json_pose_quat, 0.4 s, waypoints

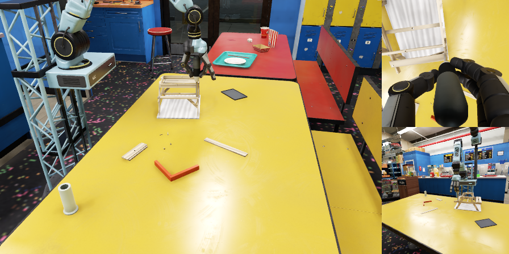R 651 73 239, 3 2 -100, 100 -9 3, 24, tips 0 -22 175, 30 18 178, 0 26 178, -30 95 177. Base. Camera 826 -1326 729, -12 86 -49, 99 14 -1
{"arm": {"position": [0.651, 0.073, 0.239], "rotation": [0.003, 0.739, 0.674, 0.017], "gripper": 0.024, "thumb": [0.000, -0.022, 0.175], "index": [0.030, 0.018, 0.178], "middle": [0.000, 0.026, 0.178], "ring": [-0.030, 0.095, 0.177]}, "base": [0.000, 0.000, 0.000]}

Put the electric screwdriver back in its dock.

{"arm": {"position": [0.645, 0.024, 0.226], "rotation": [-0.130, 0.726, 0.656, 0.162], "gripper": 0.010, "thumb": [0.000, 0.000, 0.166], "index": [0.030, -0.002, 0.169], "middle": [0.000, 0.005, 0.171], "ring": [-0.030, 0.094, 0.177]}}
